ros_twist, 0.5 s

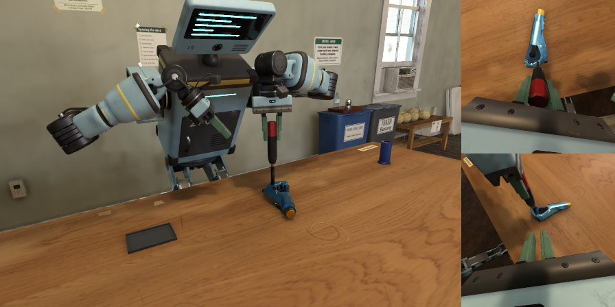R 443 -102 974, 27 58 -77, 91 -42 0, 12. L 487 31 953, 4 -1 -100, -49 -87 -1, 27. Base. Camera 1115 -438 1143, -85 44 -29, 47 88 -5

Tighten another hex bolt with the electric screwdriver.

right_twist: {linear: {x: 0.000, y: 0.000, z: 0.000}, angular: {x: 0.00, y: 0.00, z: 0.00}}
right_gripper: {position: 0.012}
left_twist: {linear: {x: 0.000, y: 0.000, z: -0.003}, angular: {x: 0.00, y: 0.00, z: 0.00}}
left_gripper: {position: 0.001}
cmd_vel: {linear: {x: 0.000, y: 0.000}, angular: {z: 0.000}}
